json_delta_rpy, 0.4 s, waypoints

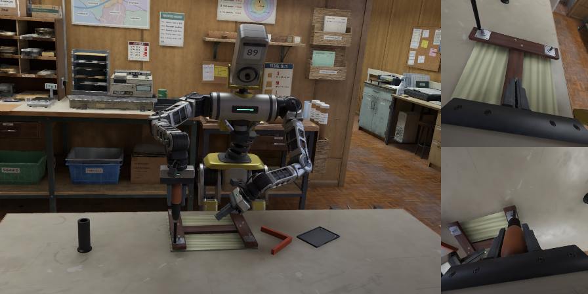R 589 -310 947, 0 0 -100, 0 -100 0, 34. L 458 -140 830, -3 -74 -67, -100 1 4, 2. Base. Camera 1874 -373 1515, -95 15 -28, 14 99 6

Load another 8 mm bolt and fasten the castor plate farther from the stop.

{"right": {"position": {"x": -0.7, "y": -0.4, "z": -5.8}, "rotation": {"roll": 0.4, "pitch": -0.1, "yaw": -0.1}, "grip": 0.22}, "left": {"position": {"x": -2.2, "y": -29.8, "z": -26.0}, "rotation": {"roll": -0.6, "pitch": -2.2, "yaw": -1.4}, "grip": 0.00}}
